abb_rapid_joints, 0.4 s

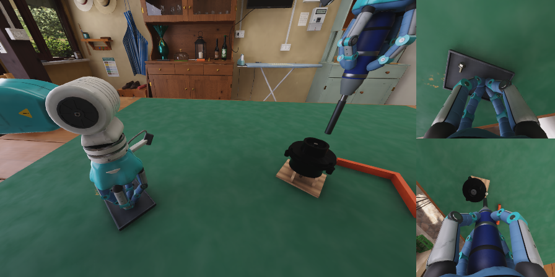R joints 75 62 -54 96 -88 102 -54, 481 -287 277, -1 -1 -100, 26 -97 0, 28, tips 0 -21 122, 21 0 122, 0 20 123, -21 0 122. L joints 50 43 -69 110 -120 86 6, 373 171 19, 0 0 -100, 37 -93 0, 3, tips 0 7 124, 8 0 123, 0 -9 123, -9 0 124. Torso joints 447. Base. Head 0 32. Camera 167 0 302, 85 0 -53, 0 -100 0
T_ROB_R: MoveAbsJ [75.1,61.5,-54.3,96.3,-87.5,102.5,-54.5], vmax, fine, tool0;
T_ROB_R: g_MoveTo 27.7;
T_ROB_R: Set_thumb [0.0,-20.6,122.1];
T_ROB_R: Set_index [21.0,0.0,122.2];
T_ROB_R: Set_middle [0.0,20.5,122.7];
T_ROB_R: Set_ring [-20.6,0.0,121.6];
T_ROB_L: MoveAbsJ [50.5,43.0,-68.7,110.2,-119.6,85.7,6.1], vmax, fine, tool0;
T_ROB_L: g_MoveTo 3.2;
T_ROB_L: Set_thumb [0.0,7.1,123.5];
T_ROB_L: Set_index [8.3,0.0,122.9];
T_ROB_L: Set_middle [0.0,-9.5,123.2];
T_ROB_L: Set_ring [-9.2,0.0,123.6];
Set_torso [447.1];
Set_base [0.0,0.0,0.0];
Set_head [0.2,31.6];

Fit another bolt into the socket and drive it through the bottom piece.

T_ROB_R: MoveAbsJ [75.3,61.5,-54.2,96.4,-87.5,102.6,-54.4], vmax, fine, tool0;
T_ROB_R: g_MoveTo 12.7;
T_ROB_R: Set_thumb [1.0,6.5,105.0];
T_ROB_R: Set_index [-21.0,6.0,87.2];
T_ROB_R: Set_middle [3.0,-23.5,82.7];
T_ROB_R: Set_ring [18.5,6.0,89.1];
T_ROB_L: MoveAbsJ [50.4,43.0,-68.9,110.0,-119.7,85.5,6.0], vmax, fine, tool0;
T_ROB_L: g_MoveTo 8.7;
T_ROB_L: Set_thumb [0.0,9.5,123.7];
T_ROB_L: Set_index [11.4,0.0,123.0];
T_ROB_L: Set_middle [0.0,-12.6,123.3];
T_ROB_L: Set_ring [-11.7,0.0,124.0];
Set_base [0.2,0.0,0.0];
